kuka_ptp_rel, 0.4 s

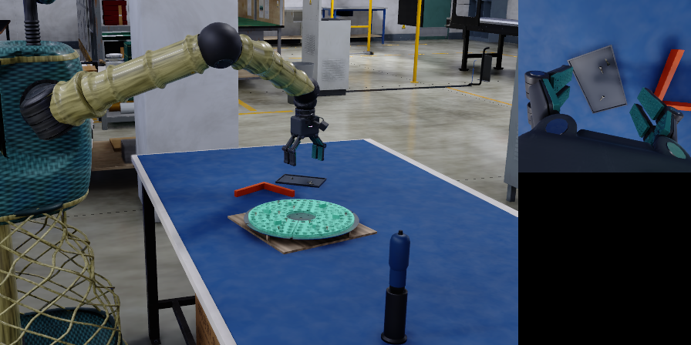R joints 118 32 47 87 -63 -67 -64, 847 -211 77, 0 0 -100, -97 -25 0, 102. Torso joints 502. Base. Camera -30 -2162 646, 33 90 -27, 94 -35 0

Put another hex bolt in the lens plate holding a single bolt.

PTP_REL {A1 2.69, A2 -1.05, A3 -3.89, A4 2.42, A5 2.02, A6 2.83, A7 27.66}
GRIP(99.0)
